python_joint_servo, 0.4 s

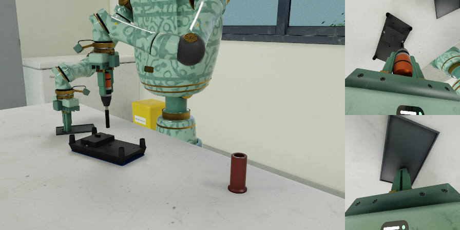R joints 33 15 -46 79 66 -110 66, 446 -135 15, 0 -1 -100, -14 99 -1, 3. L joints 54 28 -59 108 110 -138 57, 417 121 196, -1 0 -100, -87 -50 1, 36. Torso joints 388. Base. Camera 968 1070 395, -64 -72 -25, -75 66 0
right.servo_j([0.577, 0.264, -0.794, 1.381, 1.143, -1.922, 1.156])
right.gripper.move(0.003)
left.servo_j([0.943, 0.481, -1.026, 1.884, 1.923, -2.401, 0.998])
left.gripper.move(0.036)
torso.move(0.388)
base.move(0.000, 0.000, 0.000)

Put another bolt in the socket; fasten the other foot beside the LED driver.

right.servo_j([0.576, 0.267, -0.793, 1.389, 1.148, -1.928, 1.161])
right.gripper.move(0.000)
left.servo_j([0.938, 0.464, -1.017, 1.893, 1.945, -2.439, 1.039])
left.gripper.move(0.027)
